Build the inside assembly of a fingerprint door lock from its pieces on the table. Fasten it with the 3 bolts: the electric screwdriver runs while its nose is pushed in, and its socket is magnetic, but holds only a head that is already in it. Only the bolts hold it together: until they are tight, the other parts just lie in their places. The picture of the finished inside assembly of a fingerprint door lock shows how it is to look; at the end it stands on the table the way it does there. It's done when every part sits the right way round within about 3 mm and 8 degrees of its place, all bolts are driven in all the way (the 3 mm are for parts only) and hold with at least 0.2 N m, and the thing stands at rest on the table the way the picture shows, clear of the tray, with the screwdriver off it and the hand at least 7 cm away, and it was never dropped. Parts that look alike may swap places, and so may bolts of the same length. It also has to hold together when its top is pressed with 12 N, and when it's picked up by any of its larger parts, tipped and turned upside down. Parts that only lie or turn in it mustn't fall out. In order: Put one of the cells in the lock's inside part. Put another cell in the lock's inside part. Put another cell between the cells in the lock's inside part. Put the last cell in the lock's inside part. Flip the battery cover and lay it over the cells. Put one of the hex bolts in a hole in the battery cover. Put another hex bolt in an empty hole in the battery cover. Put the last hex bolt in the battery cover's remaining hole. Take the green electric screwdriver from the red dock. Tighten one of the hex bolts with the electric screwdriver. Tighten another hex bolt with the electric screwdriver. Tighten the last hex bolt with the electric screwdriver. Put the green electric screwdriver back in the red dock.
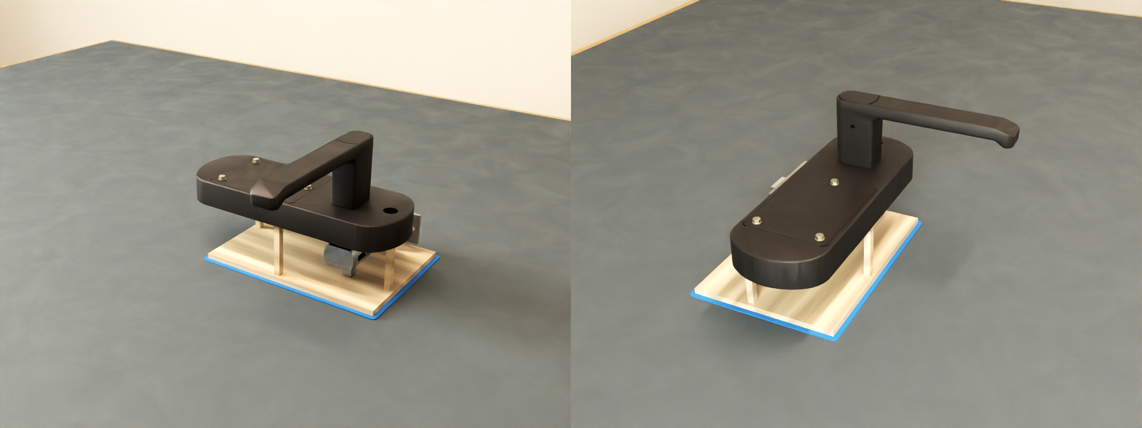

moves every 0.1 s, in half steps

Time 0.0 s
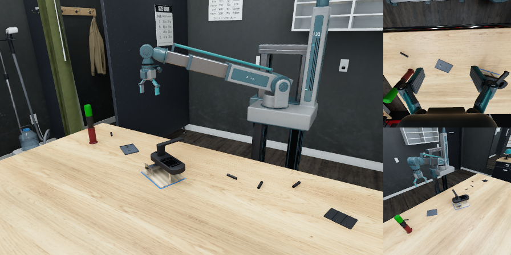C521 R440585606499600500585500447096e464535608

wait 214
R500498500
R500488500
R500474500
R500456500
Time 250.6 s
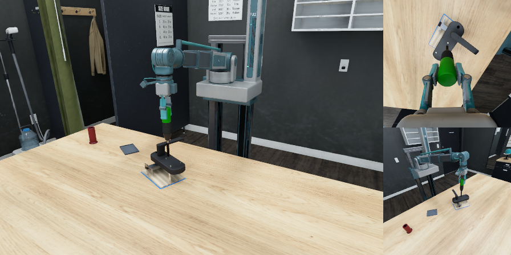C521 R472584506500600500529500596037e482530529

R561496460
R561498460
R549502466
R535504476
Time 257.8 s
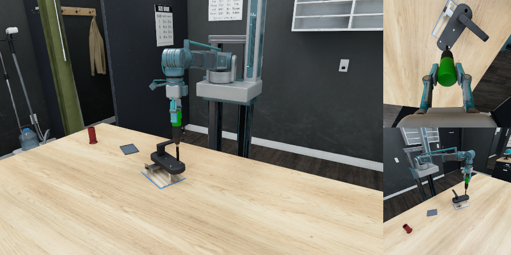C521 R481584495500600500529500596037e490530518

R454500465
R466504475
R477504483
hold
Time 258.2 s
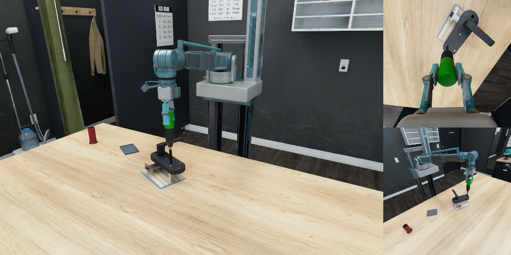C521 R475584490501600500529500596037e484530513

R498500498
hold
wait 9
R500498500
R500500500
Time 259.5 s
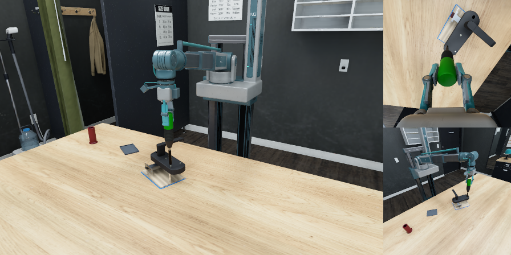C521 R474585490500600500529500596037e483531513

R500504500
R500506500
R500508500
R500506500
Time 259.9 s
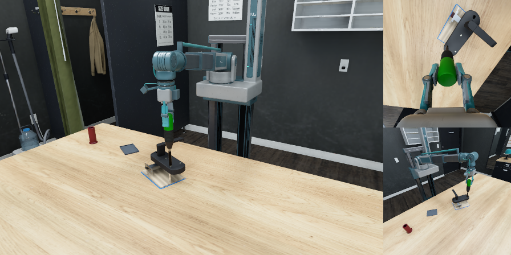C521 R474586490500600500529500596037e483532513

R500506500
R500508500
R500510500
R500512500
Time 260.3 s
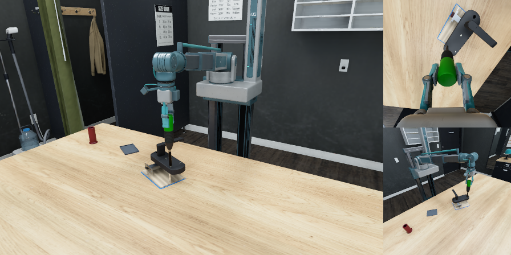C521 R474587490501600500529500596037e483532513

hold
R500510500
R500510500
hold
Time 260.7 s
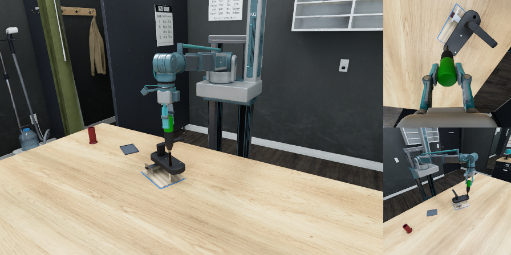C521 R474587490500600500529500596037e483533513

hold
hold
hold
hold
